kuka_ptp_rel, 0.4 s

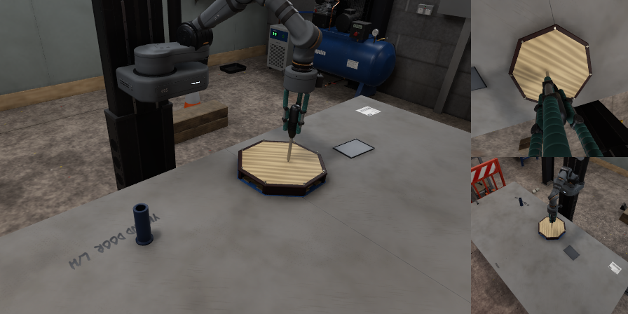R joints -79 65 44 83 -17 62 -28, 504 260 181, -1 0 -100, 43 -90 0, 36. Torso joints 791. Base. Camera 1184 -618 715, -63 58 -52, 66 75 4

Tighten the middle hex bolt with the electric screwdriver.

PTP_REL {A1 -0.06, A2 -0.05, A3 0.27, A4 -0.03, A5 0.09, A6 -0.28, A7 0.19}
GRIP(26.3)
